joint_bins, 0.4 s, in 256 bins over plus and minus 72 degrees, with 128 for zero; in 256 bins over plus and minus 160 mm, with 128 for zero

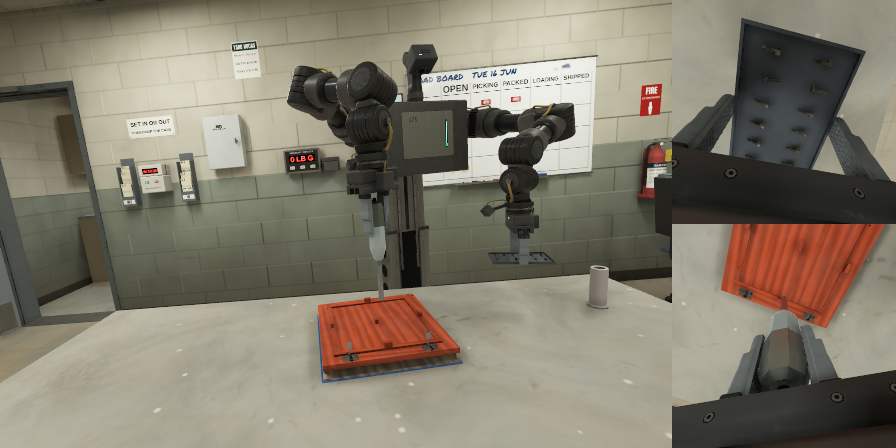R joints 106 42 -119 76 -75 16 -80, 587 -426 306, -1 0 -100, -40 92 0, 34. L joints 83 0 -107 76 -72 -3 -138, 520 24 153, 0 0 -100, -83 56 0, 96. Torso joints 845. Base. Camera 1205 -684 428, -95 26 -16, 28 96 -9

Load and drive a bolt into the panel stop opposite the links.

126 119 129 121 129 131 125 56 128 136 129 136 128 126 133 199 128 128 128 120
